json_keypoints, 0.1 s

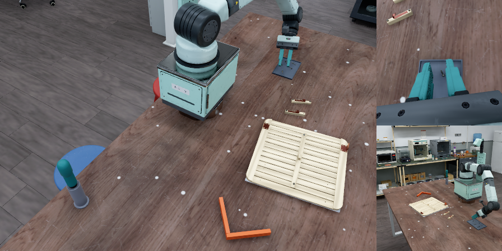R 213 398 49, 24 -66 -71, -97 -24 -10, 26. Camera 485 -836 903, -37 57 -73, 84 54 0
{"arm": {"points": [184.9, 477.4, 134.2, 235.5, 403.4, 51.2, 191.4, 392.6, 46.6]}}

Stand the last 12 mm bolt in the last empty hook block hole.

{"arm": {"points": [166.3, 481.8, 121.3, 234.2, 409.8, 49.2, 190.8, 388.2, 46.2]}}
